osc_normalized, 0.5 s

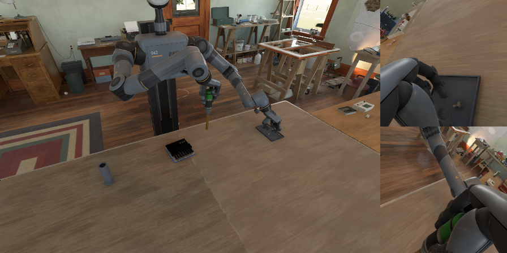R 503 80 299, -4 1 -100, -37 93 2, 25, tips 17 19 123, 25 59 125, 6 62 124, -14 43 56. L 555 481 24, 0 -1 -100, -73 -68 1, 5, tips 17 -31 107, 25 -61 109, 6 -44 75, -13 -40 67. Base. Camera 1181 -288 722, -74 30 -60, 38 92 -2

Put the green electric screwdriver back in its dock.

[0.000, 0.000, 0.000, 0.000, 0.000, 0.000, 0.78, 0.000, 0.000, 0.000, 0.001, -0.011, -0.003, 0.000, 0.000, 0.000, 0.000, 0.000, 0.000, 0.000, 0.000, 0.000, 0.000, 0.000, 0.000, 0.92, 0.000, 0.000, 0.000, 0.000, 0.000, 0.000, 0.000, 0.000, 0.000, 0.000, 0.000, 0.000, 0.000, 0.000, 0.000]
